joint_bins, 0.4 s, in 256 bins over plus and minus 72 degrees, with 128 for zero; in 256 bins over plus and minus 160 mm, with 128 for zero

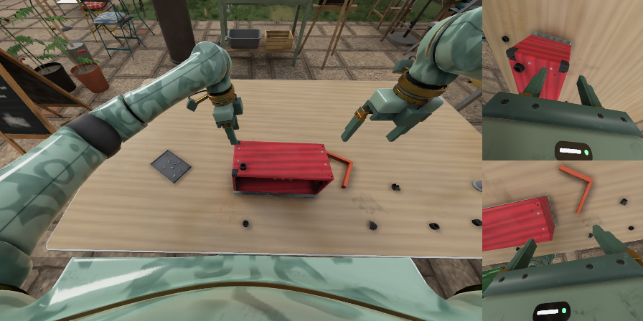R joints 101 69 -87 117 133 -117 87, 421 -331 271, 0 0 -100, 0 -100 0, 110. L joints 75 15 -65 84 117 -119 10, 498 21 197, -9 -21 -97, 99 -6 -8, 60. Torso joints 323. Base. Head 0 57. Camera 142 0 586, 54 0 -84, 0 -100 0

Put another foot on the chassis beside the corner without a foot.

126 124 128 134 126 131 130 178 128 138 129 138 133 127 129 138 128 128 128 128 128 128
